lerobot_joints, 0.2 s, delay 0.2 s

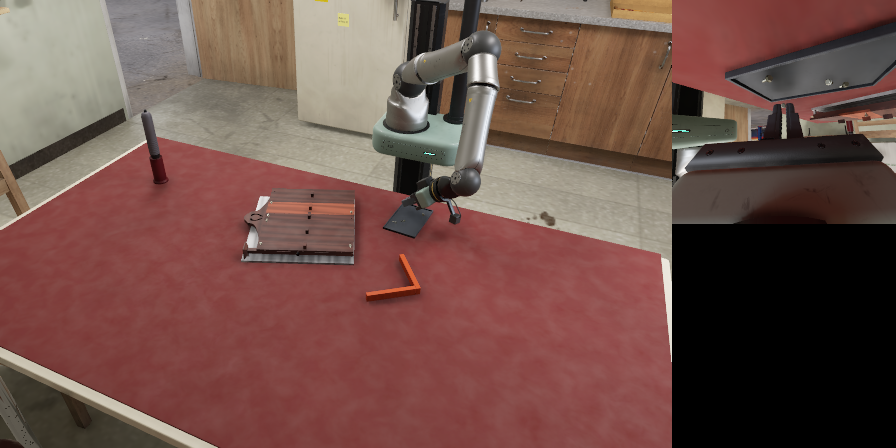R joints -51 55 -27 94 -9 75 -36, 447 134 793, -28 -72 -63, 93 -37 0, 6. Torso joints 452. Base. Camera 1688 443 1616, -75 -32 -58, -40 92 0
{"j1.pos": -51.4, "j2.pos": 55.2, "j3.pos": -27.3, "j4.pos": 94.1, "j5.pos": -9.3, "j6.pos": 74.7, "j7.pos": -36.0, "grip.pos": 6, "t1.pos": 452.4, "forward.pos": 0.0, "left.pos": 0.0, "turn_left.pos": 0.0}

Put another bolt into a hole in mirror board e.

{"j1.pos": -47.1, "j2.pos": 42.9, "j3.pos": -26.9, "j4.pos": 104.9, "j5.pos": -9.7, "j6.pos": 59.8, "j7.pos": -42.5, "grip.pos": 0, "t1.pos": 452.4, "forward.pos": 0.0, "left.pos": -0.1, "turn_left.pos": 0.0}
